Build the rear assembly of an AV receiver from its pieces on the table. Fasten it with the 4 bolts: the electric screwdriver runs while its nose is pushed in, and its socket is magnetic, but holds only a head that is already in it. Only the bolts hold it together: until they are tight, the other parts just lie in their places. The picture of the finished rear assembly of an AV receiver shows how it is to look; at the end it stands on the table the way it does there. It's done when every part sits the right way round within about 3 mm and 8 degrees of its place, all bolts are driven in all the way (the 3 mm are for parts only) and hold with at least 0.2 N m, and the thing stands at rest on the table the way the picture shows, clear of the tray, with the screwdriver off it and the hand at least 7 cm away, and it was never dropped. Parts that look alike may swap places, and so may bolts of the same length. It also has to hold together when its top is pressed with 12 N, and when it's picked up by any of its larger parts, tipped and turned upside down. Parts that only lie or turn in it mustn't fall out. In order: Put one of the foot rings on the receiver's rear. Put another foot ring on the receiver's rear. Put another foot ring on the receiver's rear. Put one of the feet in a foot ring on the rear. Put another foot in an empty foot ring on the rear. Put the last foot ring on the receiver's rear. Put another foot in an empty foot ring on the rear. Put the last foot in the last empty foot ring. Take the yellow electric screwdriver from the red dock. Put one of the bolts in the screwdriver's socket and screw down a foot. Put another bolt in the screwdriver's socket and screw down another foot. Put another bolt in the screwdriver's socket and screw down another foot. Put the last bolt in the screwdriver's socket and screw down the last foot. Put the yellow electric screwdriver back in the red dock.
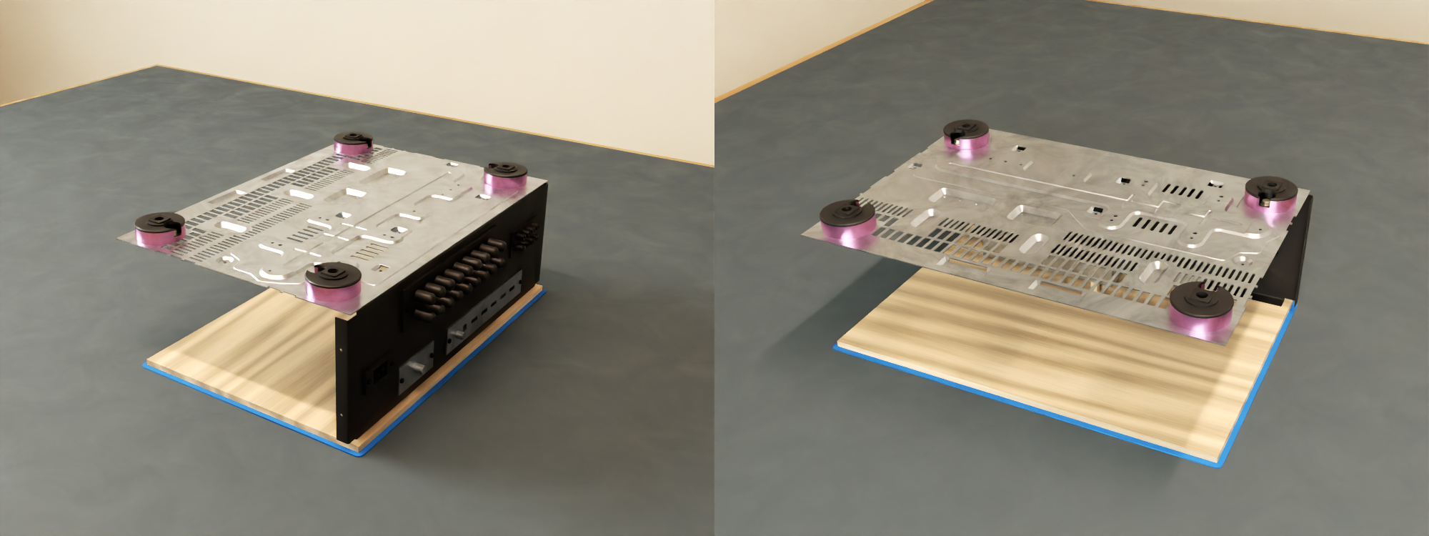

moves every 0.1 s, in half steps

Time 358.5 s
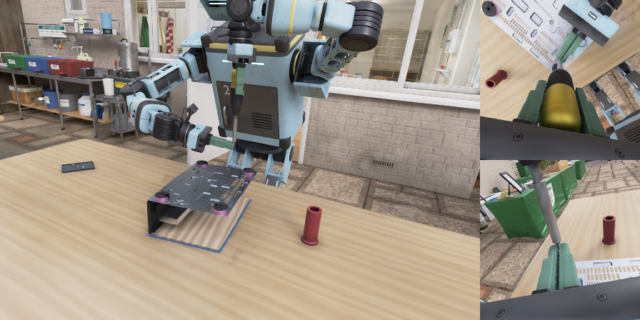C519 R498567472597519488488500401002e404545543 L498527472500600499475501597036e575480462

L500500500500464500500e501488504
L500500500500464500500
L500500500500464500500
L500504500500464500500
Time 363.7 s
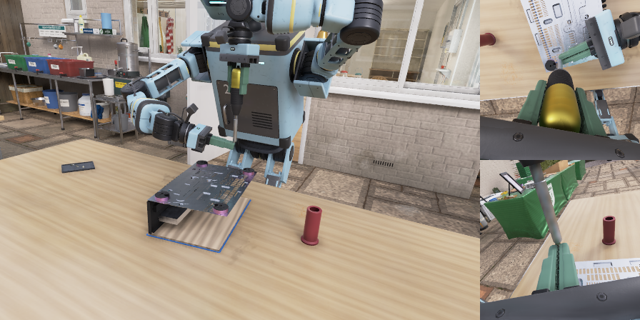C519 R498567472597519488488500401002e404545543 L498527472501600499431501572036e575476463

L500500500501490501500
L500500500501494501500
L499500501500504500500
L496500501500512500500
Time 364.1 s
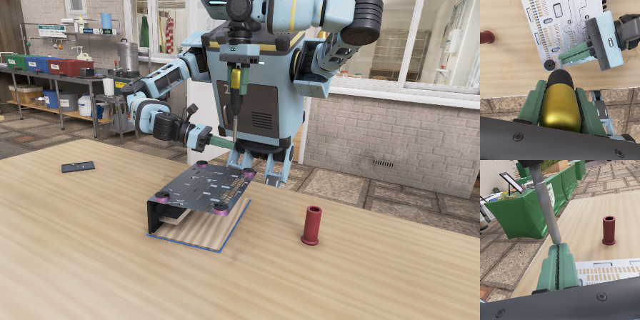C519 R499567472597519488488500401002e404545543 L498527472500600499430501571036e575476463

L496500501500514500500
L499500501499516501500
L503500500499520501500
L504500499501526501500
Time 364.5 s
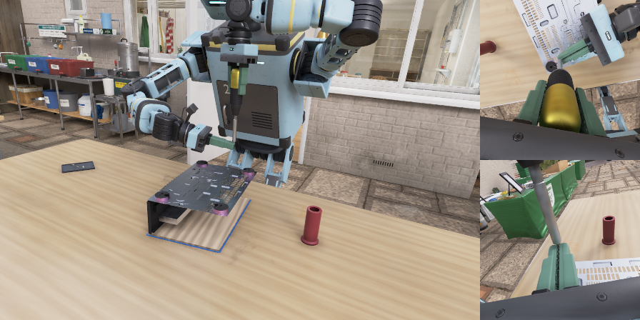C519 R498567472597519488487500401002e404545543 L498527472500600499441501581036e575477463

L501500499500532500500
L500500500500536500500
L500500500500536500500
L500500500500534500500
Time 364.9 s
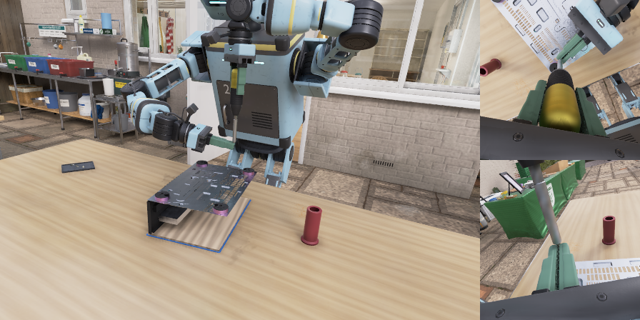C519 R498567472597519488488500401002e404545543 L498527472500600499464501593036e575479462

L500500500500534500500e500502500
L500500500500536500500
L500500500500536500500
L500496500499536501500
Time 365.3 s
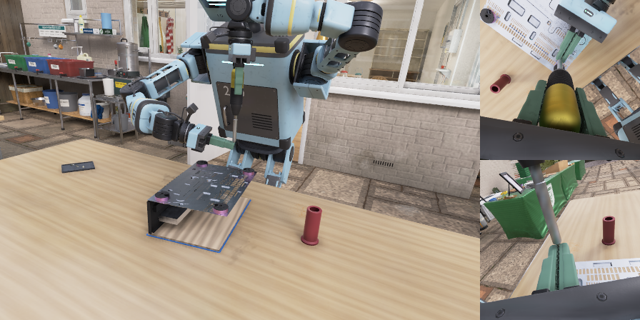C519 R498567472597519488487500401002e404546543 L498527472500600499490501600036e575480462

L500502500500536500500
L500502500500534500500
L500500500500534500500
L500500500500536500500
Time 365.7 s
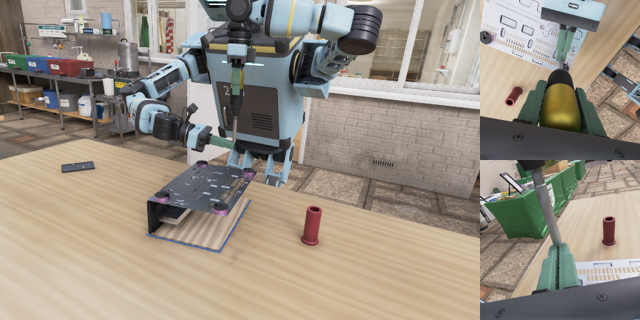C519 R498566472597519488488500401002e404546543 L498528472500600499513501599036e574482461

L501498501500536500500e500502500
Re500496500 L500498500500522500500
L499500501500504500500
L500494500499496501500
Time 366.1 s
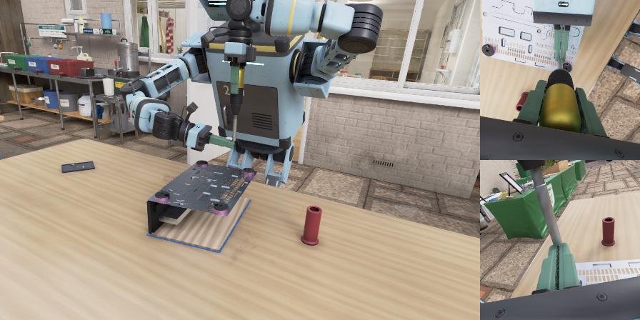C519 R498566472597519488488500401002e404545543 L498527472500600499529501596036e574481461

L501502501
L500494500500498500500
hold
hold
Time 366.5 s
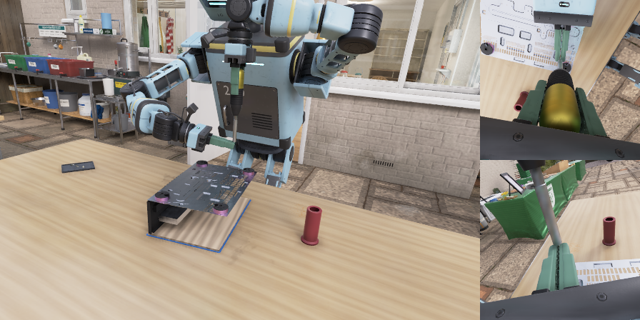C519 R498566472598519488488500401002e404545543 L498528472500600499528501596036e574482461

hold
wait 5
R500502500500500500514
R500502500500500500508
hold
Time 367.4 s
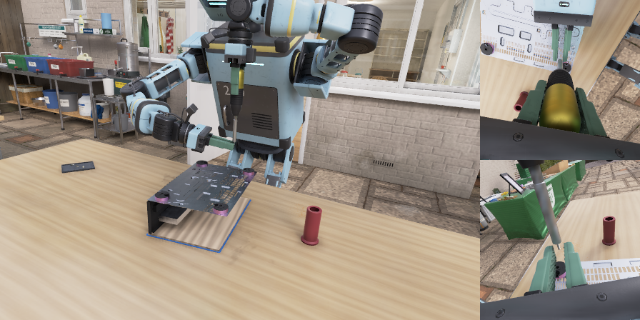C519 R498567472598518488488500401013e404545543 L498528472500600499528501596036e574482461

hold
hold
hold
hold
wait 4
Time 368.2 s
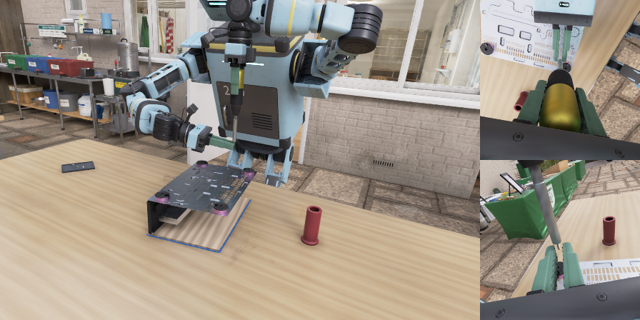C519 R498567472598519488488500401009e404545543 L498527472500600499528501596036e574482461

hold
hold
hold
hold
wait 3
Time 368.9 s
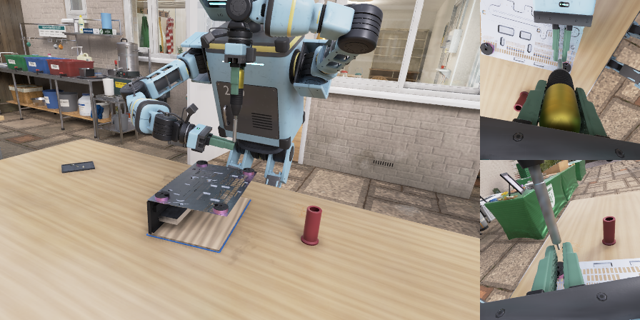C519 R498567472598519488488500401009e404545543 L498527472500600499528501596036e574482461

hold
hold
hold
hold
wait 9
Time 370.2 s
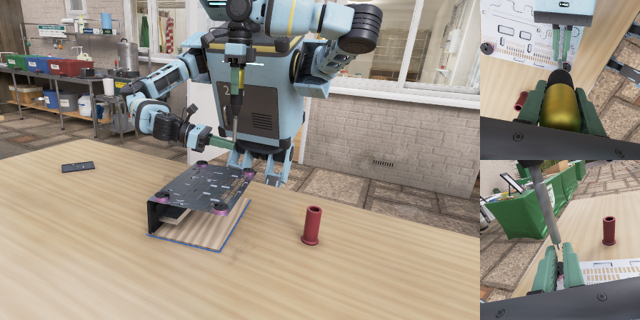C519 R498567472598519488488500401009e404545543 L498527472500600499528501596036e574482461

hold
hold
hold
hold
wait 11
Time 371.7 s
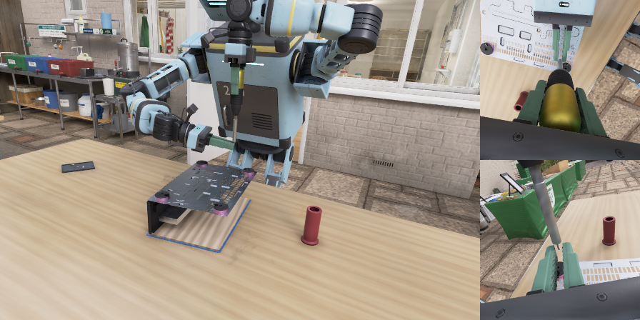C519 R498567472598519488488500401009e404545543 L498527472500600499528501596036e574482461

hold
hold
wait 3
R491498503500500503500 L506490503
R476496503 L513480505
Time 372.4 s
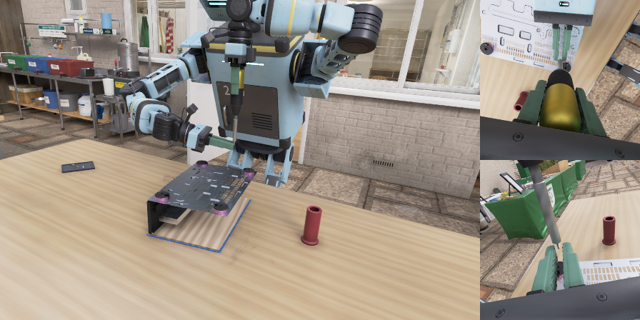C519 R498567472597519488488500401009e403545543 L499527473500600499528501596036e575482461

R469498505501500510500 L526490511
R467502506502500520500 L538516517
R466502507503500530500 L538544517
R460504507504500534500 L528564512
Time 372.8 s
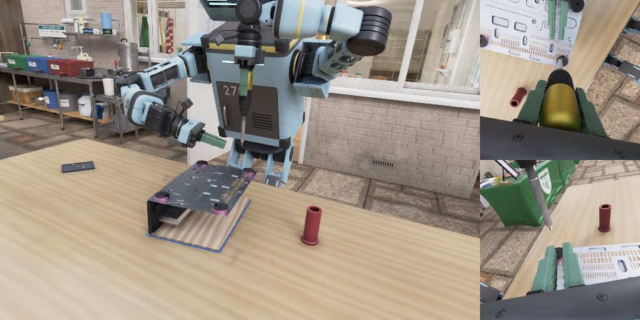C519 R491567474594533488487500401009e398537544 L506530475500600499528501596036e581484461

R456506508504500537500 L517568509
R451508512503500538500 L510560505
R451506512503500538500 L506546503
R453506511506500538500e493422495 L503532503
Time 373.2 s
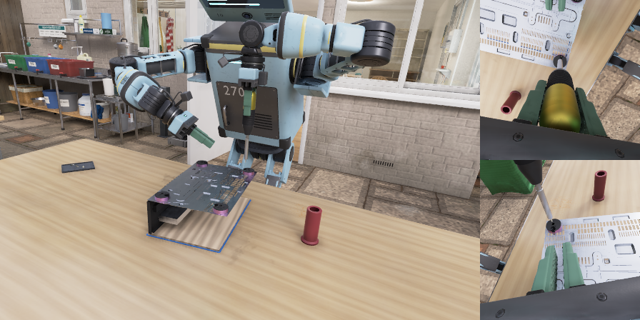C519 R481568476581557489487499401009e393521544 L508544477500600499528501596036e584491460

R453506511506498538500 L501518501
R451508512504498537500
R450510514504500537500
R450506514504500540500
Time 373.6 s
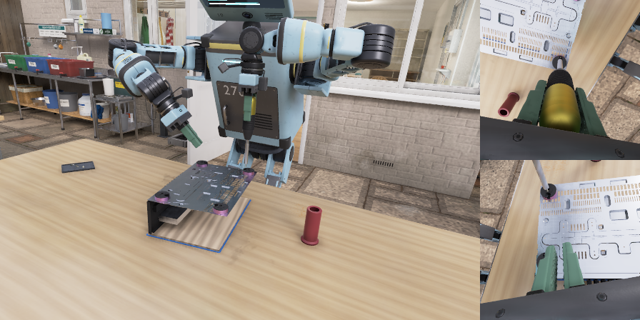C519 R470570479562578492488500401009e393507544 L508546477500600499528501596036e584492459

R451506512504500540500
R451506512504500537500e516440494
R450504511504500537500
R449504512506500538500
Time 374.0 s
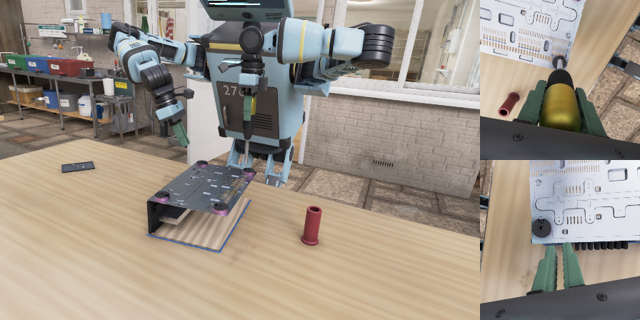C519 R459571481538593495488499401009e396494543 L508546477500600499528501596036e584492459

R449504512504500537500
R451502512504498537500
R457500510503500533500
R464498509503500527500
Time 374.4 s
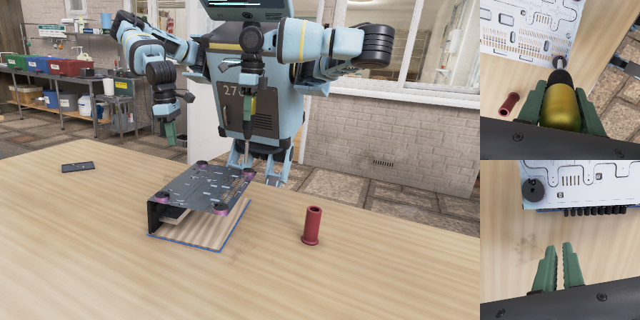C519 R449572484512599498488499401009e400485542 L508546477500600499528501596036e584492459

R471498507502500520500
R480500505502500514500
R489500502503500509500
hold
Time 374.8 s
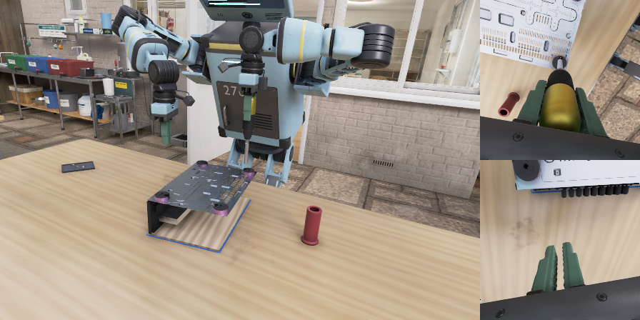C519 R444571485500600500488500401009e402483541 L508546477500600499528501596036e584492459

hold
hold
hold
hold
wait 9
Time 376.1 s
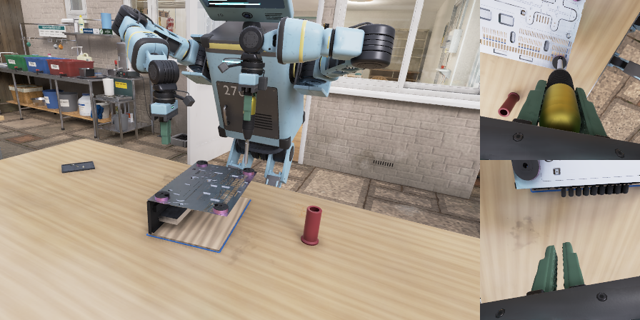C519 R444571485500600500488500401009e402483541 L508546477500600499528501596036e584492459

hold
hold
hold
hold
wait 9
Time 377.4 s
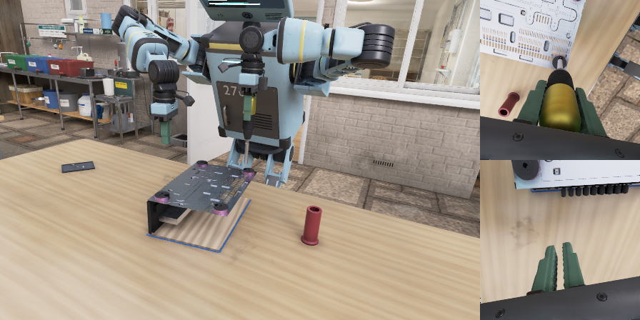C519 R444571485500600500488500401009e402483541 L508546477500600499528501596036e584492459

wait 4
L499502501
L497510503
L497514506
L499512501
